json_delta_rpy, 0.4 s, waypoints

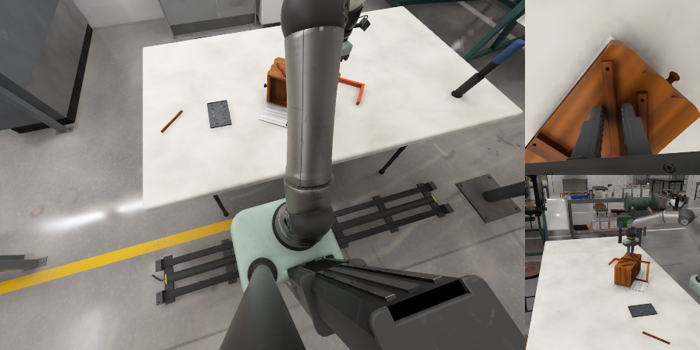R 535 -278 167, 0 0 -100, -99 -14 0, 18. Base. Camera -10 134 627, 39 -11 -91, -28 -96 0

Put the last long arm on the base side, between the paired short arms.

{"arm": {"position": {"x": 1.9, "y": 24.6, "z": 30.0}, "rotation": {"roll": 0.1, "pitch": 0.4, "yaw": -5.4}}, "base": {"forward": 0.0, "left": -0.2, "turn_left": 0.0}}
